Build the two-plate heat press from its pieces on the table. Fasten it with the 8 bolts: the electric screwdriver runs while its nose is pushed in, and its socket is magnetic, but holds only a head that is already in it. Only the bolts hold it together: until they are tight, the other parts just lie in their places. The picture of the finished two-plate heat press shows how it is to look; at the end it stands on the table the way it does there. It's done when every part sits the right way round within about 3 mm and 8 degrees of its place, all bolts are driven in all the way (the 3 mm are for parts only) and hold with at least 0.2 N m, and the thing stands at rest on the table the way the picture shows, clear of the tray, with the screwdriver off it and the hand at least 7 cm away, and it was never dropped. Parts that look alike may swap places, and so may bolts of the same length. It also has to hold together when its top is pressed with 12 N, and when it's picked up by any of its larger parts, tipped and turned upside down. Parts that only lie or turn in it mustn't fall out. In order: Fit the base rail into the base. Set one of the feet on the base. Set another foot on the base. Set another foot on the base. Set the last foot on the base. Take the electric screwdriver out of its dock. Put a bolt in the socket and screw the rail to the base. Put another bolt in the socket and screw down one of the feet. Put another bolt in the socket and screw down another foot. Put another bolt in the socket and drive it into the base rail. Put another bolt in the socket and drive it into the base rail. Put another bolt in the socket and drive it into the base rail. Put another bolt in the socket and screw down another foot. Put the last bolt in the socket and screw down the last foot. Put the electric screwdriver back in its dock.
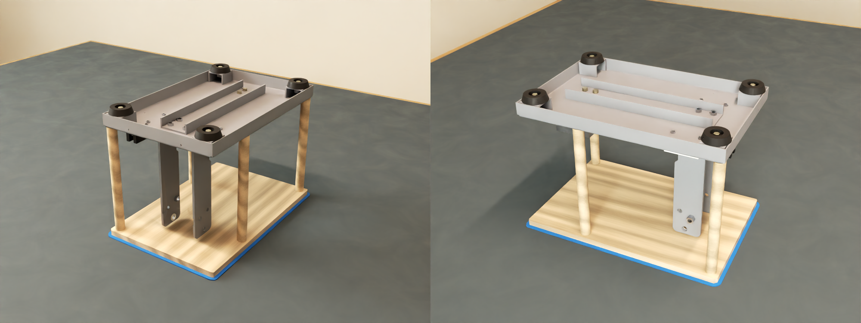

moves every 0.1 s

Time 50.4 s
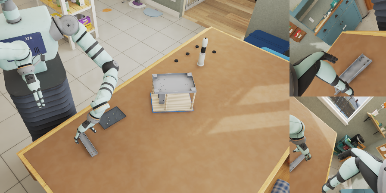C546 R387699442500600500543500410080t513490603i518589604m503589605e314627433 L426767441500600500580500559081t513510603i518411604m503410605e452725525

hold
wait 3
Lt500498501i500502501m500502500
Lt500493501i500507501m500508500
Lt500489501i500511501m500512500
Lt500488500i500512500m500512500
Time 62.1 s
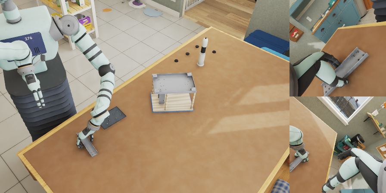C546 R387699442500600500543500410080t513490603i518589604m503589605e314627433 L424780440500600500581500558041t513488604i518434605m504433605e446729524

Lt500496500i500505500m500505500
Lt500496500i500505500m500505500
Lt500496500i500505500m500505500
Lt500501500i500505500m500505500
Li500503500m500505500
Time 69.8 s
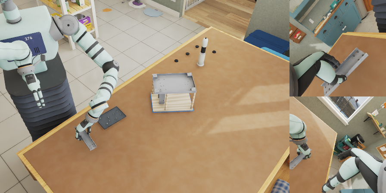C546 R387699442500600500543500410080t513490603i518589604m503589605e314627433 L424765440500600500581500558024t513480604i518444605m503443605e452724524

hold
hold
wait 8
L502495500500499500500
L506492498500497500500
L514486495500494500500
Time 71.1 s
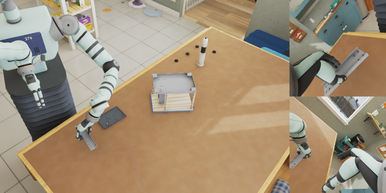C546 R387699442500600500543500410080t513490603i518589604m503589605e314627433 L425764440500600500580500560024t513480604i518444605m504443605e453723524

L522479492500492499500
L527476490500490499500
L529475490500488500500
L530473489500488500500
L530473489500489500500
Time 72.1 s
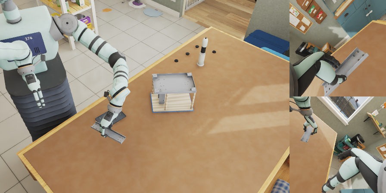C546 R387699442500600500543500410080t513490603i518589604m503589605e314627433 L458739428499600500549500587024t513480604i518444605m504443605e463706518

L527475490500490499500
L521480493499491499500
L513486495499494499500
L506491498
L501495500500499500500
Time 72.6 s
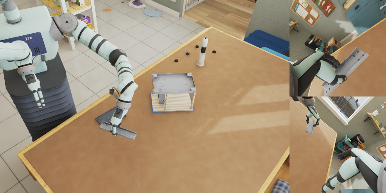C546 R387699442500600500543500410080t513490603i518589604m503589605e314627433 L468730424500600500537500593024t513480604i518444605m504443605e464700515

hold
hold
hold
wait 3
B500503504
B500512516
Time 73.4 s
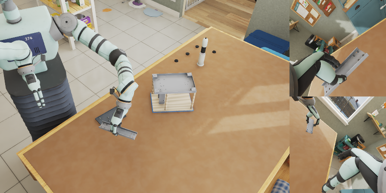C546 R388699442500600500544500410080t513490603i518589604m503589605e315627434 L469730425500600500536500593024t513480604i518444605m504443605e465700515

B500523531
B500534545
B500543557
B499549565
B499552569
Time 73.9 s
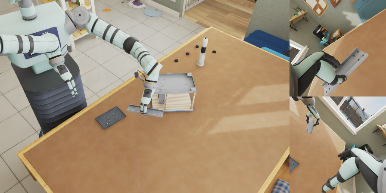C546 R421699461500600500559500419080t513490603i518589604m503589605e350627440 L504731459500600500519500598024t513480604i518444605m504443605e483700547

B499552569
B499549565
Lt502484496 B499544559
B499536548
B500525534
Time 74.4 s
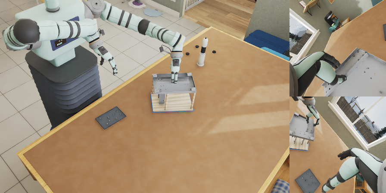C546 R457699495500600499576500435080t513490603i518589604m503589605e392627456 L538730511499600499496501600024t513480604i518444605m504443605e497700592

B500514518
hold
L496497496501500499500t501484496
hold
hold
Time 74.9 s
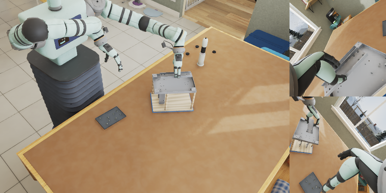C546 R460699498500600500578500438080t513490603i518589604m503589605e398627459 L541730517500600500493500600024t513480604i518444605m504443605e498700598

hold
L500498503
hold
hold
hold
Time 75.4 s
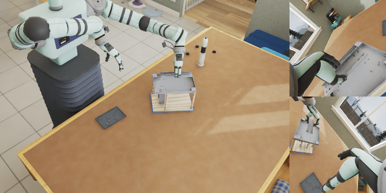C546 R461699499500600500578500438080t513490603i518589604m503589605e398627460 L542730519500600500493500600024t513480604i518444605m504443605e498700598

hold
hold
hold
hold
hold
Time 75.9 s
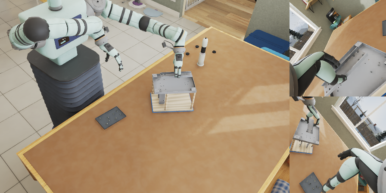C546 R461699499500600500578500438080t513490603i518589604m503589605e398627460 L541730518500600500493500600024t513480604i518444605m504443605e498700598

hold
hold
hold
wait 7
Lt500484496
hold
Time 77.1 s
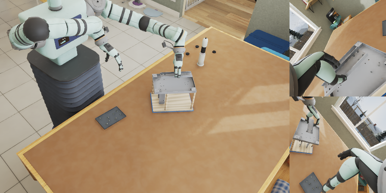C546 R461699499500600500578500438080t513490603i518589604m503589605e398627460 L541730518500600500493500600024t513480604i518444605m504443605e498700598

hold
Lt501484496
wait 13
Lt502484496
hold
hold
Lm499506498
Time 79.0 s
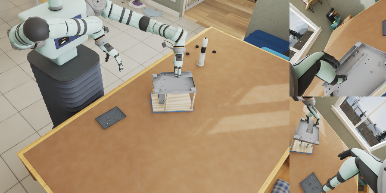C546 R461699499500600500578500438080t513490603i518589604m503589605e398627460 L541730518500600500493500600024t513480604i518444605m504443605e498700598

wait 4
Lt501484496
hold
hold
hold
Lt500484496
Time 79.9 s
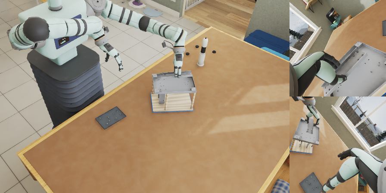C546 R461699499500600500578500438080t513490603i518589604m503589605e398627460 L541730518500600500493500600024t513480604i518444605m503444605e498700598

hold
hold
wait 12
Lm501505498
hold
hold
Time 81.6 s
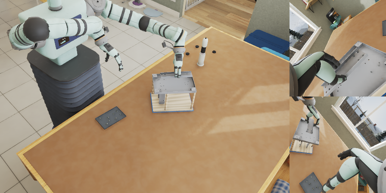C546 R461699499500600500578500438080t513490603i518589604m503589605e398627460 L541730518500600500493500600024t513480604i518444605m503443605e498700598

Lm500506498
hold
hold
hold
L498500499t500487497i500508498m500505498
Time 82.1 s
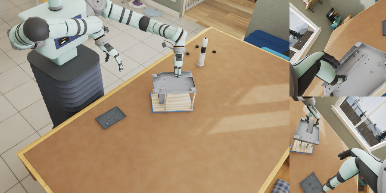C546 R461699499500600500578500438080t513490603i518589604m503589605e398627460 L541730518500600500493500600024t513480604i518444605m504443605e498700598

L497505498500501500500t500489498i500507499m500504499
L495511496t500491498i500506499m500503499
L495514494499501499500t500492498i499505499
L496514495499501499500t501493499
L497511497i500504499
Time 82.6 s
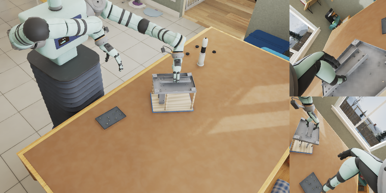C546 R461699499500600500578500438080t513490603i518589604m503589605e398627460 L540737516500600499495501600025t512481604i517444605m503443605e497704596

L498509499t501494499i500504499m500502499
L498508500
L498506500
L498504500
L498502500
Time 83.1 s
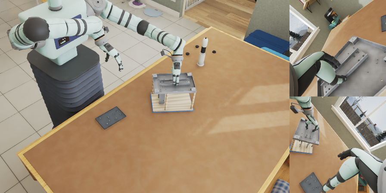C546 R461699499500600500578500438080t513490603i518589604m503589605e398627460 L540742516500600499495501600026t512481605i518444605m503443605e496706596

L498500501
L499499501t500494499
L499499500
L499498500500499500500
Li500503499
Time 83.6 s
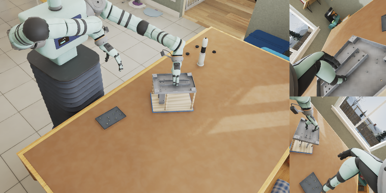C546 R461699499500600500578500438080t513490603i518589604m503589605e398627460 L540743516500600499494501600026t512482605i518444605m503443605e496706596

L499498501t501494499
L499498502
L497499502500501500500
L496499501
L496498499500501500500
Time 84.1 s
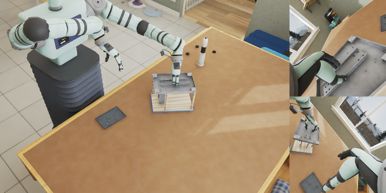C546 R461699499500600500578500438080t513490603i518589604m503589605e398627460 L540743516500600499495501600026t513482605i518443605m503443605e495706597

L496498497
L498499497500501500500m500502500
L500499497
L501499498
L501499499
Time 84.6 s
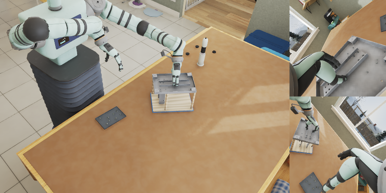C546 R461699499500600500578500438080t513490603i518589604m503589605e398627460 L540743515500600499496501600026t513482605i518443605m503443605e496706595

L501498500
L500498502
L500498503500499499500t499494499
L499498503500498500500
L498498503500498500500
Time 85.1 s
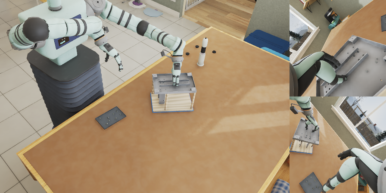C546 R461699499500600500578500438080t513490603i518589604m503589605e398627460 L540743516500600499494501600026t513481605i518443605m503442606e496706596

L497498502t499495499
L497498501
L497498500i500505499
L498498499500501500500
L498498498
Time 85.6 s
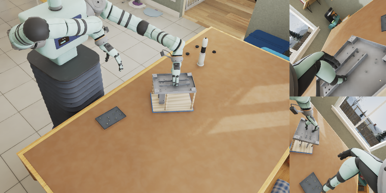C546 R461699499500600500578500438080t513490603i518589604m503589605e398627460 L540743516500600499494501600026t513482605i518443605m503443606e495707596

L499498498500501500500
hold
L499498500500501500500
L500498501
L499497501500501499500
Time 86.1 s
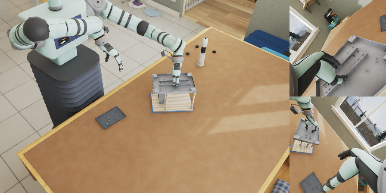C546 R461699499500600500578500438080t513490603i518589604m503589605e398627460 L540743516500600499496501600026t513482605i518443605m503443606e496706595

L499498501
L499498501500500500500
L498498501500499500500i499504499
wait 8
Lt500495499i500504499
Lt500498500i500502500m500501500
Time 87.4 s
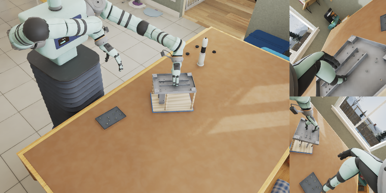C546 R461699499500600500578500438080t513490603i518589604m503589605e398627460 L540743516501600499496501600026t513482604i517443605m503442606e495706596

L499497501t500501500i500499500m500499500
Li500499500
Lt500502500i500498500m500498500
Lt500503500i500498500m500498500
L498497500t500505500i500495500m500495500
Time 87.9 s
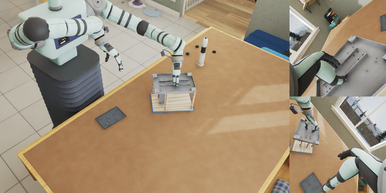C546 R461699499500600500578500438080t513490603i518589604m503589605e398627460 L540743516501600499496501600032t513484605i517440606m503440606e496706596

L498495500t500510500i500489500m500490500
L498492500t500507500m500490500
L498485499t500505500m500493499
L498479499
L498476500
